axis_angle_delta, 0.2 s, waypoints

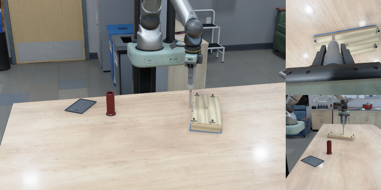R 592 70 201, 0 0 -100, -90 43 0, 35. Base. Camera 2040 -420 771, -90 17 -39, 19 98 0

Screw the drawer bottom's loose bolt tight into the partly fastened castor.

position: 0.3 0.6 -0.3; rotation: -0.18 0.33 0.93 0.1; gripper: 2.5
